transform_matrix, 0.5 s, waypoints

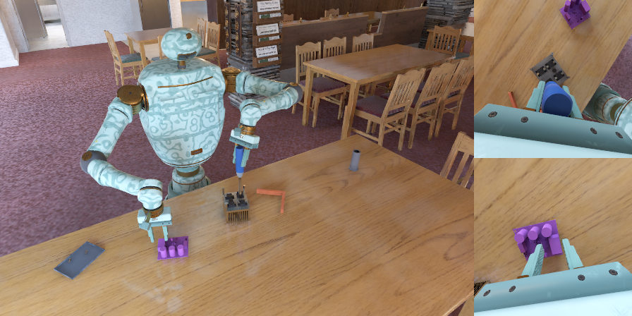R 516 -318 76, 0 0 -100, -38 -93 0, 38. L 450 61 239, 12 -33 -94, -94 -35 0, 32. Base. Camera 1409 -492 930, -74 42 -52, 50 86 -2
right matrix: 0.926 -0.379 0.002 0.516 -0.379 -0.926 -0.001 -0.318 0.002 0.000 -1.000 0.076; gripper: 0.038
left matrix: 0.326 -0.938 0.119 0.450 -0.879 -0.347 -0.325 0.061 0.346 0.002 -0.938 0.239; gripper: 0.032
base: 0.000 0.000 0.000

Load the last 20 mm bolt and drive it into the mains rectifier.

left matrix: 0.326 -0.938 0.120 0.451 -0.880 -0.347 -0.325 0.060 0.346 0.001 -0.938 0.241; gripper: 0.000
